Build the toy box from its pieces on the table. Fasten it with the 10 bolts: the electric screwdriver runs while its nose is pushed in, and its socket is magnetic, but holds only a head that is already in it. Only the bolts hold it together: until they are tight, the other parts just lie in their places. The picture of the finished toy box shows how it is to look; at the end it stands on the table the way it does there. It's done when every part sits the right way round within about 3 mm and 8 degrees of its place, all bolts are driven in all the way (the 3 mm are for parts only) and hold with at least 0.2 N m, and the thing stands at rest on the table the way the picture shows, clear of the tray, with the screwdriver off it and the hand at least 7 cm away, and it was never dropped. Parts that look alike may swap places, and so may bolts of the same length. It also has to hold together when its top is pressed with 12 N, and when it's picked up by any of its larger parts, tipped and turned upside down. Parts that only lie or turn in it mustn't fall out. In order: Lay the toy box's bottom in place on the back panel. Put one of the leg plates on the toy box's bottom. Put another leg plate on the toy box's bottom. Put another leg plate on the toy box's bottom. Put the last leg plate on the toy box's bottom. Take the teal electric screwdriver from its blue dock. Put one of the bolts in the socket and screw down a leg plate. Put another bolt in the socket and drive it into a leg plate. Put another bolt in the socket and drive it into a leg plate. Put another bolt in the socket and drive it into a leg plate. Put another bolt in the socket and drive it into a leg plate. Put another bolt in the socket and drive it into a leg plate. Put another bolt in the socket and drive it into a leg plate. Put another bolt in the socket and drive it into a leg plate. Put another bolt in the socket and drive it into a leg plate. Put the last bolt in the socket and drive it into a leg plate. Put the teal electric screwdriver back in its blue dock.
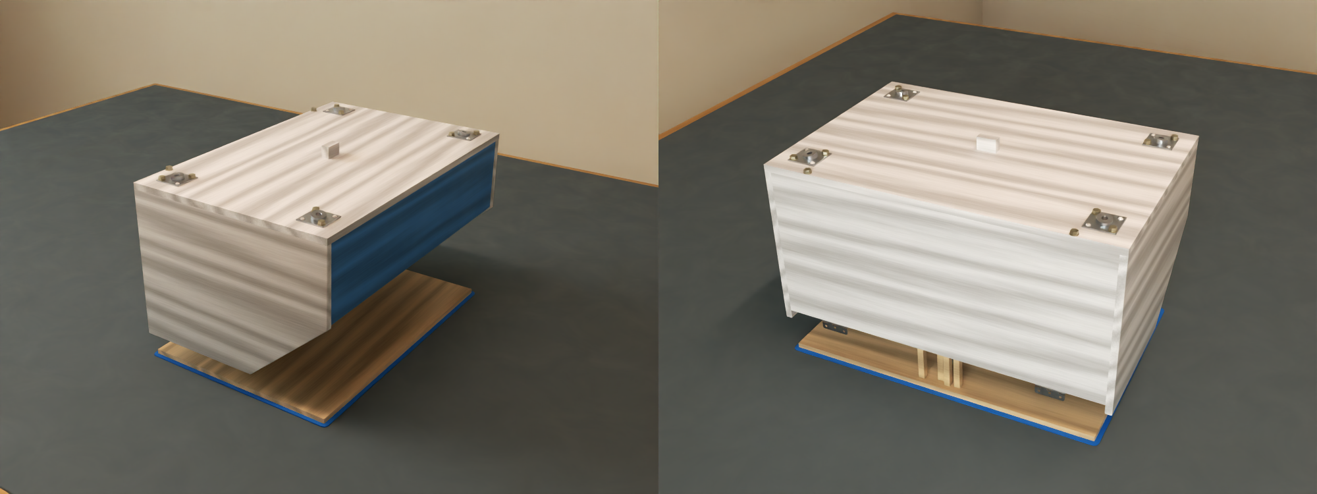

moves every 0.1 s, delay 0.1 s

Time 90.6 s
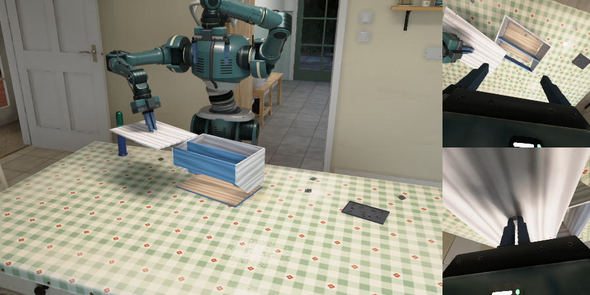C520 R438619632525593475570500571007e385564710 L492553629500600500594500467110e559520653

R546501491500497500500e522498475
R546500492500497500500 Le499503501
R546497493499497500500e525497476
R546500495500497500500
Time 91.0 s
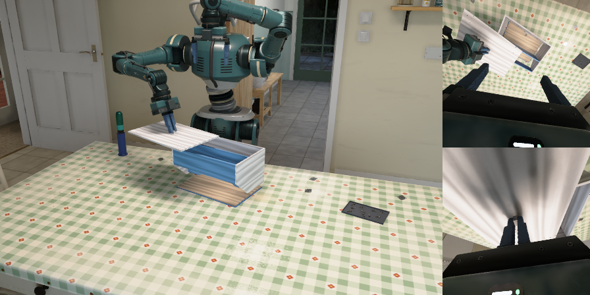C520 R458620629526594477567500574007e395564699 L492553629499600500594500467110e559520653

R548497493499496499500 L500499500
R549501493500496499500
R547500493500497500500e534498479
R545499494499497500500
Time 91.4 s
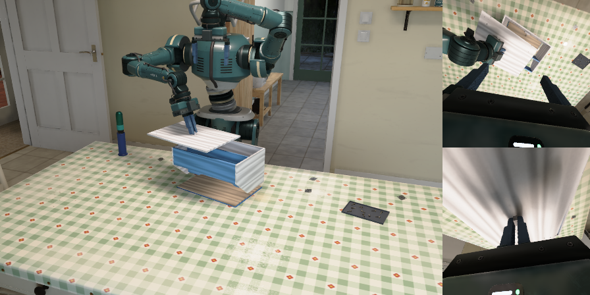C520 R479620626528594478563499577007e409564690 L492553629499600500594500467110e559520653

R541500495499497500500
R535504496
R527507496500499500500
R521510497500498499500
